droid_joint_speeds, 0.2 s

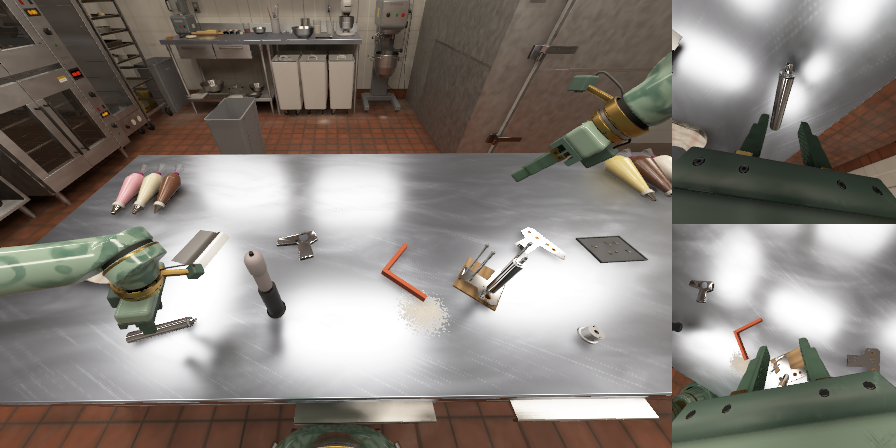R joints 115 68 -97 86 -98 87 -45, 567 -396 308, 34 32 -88, 60 -80 -6, 42. L joints 100 71 -119 125 -145 105 -48, 351 390 87, -10 32 -94, -96 -28 0, 41. Torso joints 294. Base. Head 0 46. Camera 164 0 570, 69 0 -72, 0 -100 0

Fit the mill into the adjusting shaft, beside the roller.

[0.00, 0.00, 0.00, 0.00, 0.00, 0.00, 0.00, 0.62, -0.18, -0.05, -0.01, -0.14, -0.03, -0.20, 0.08, 0.62, 0.000, 0.000, 0.000, 0.00, 0.00, 0.00]
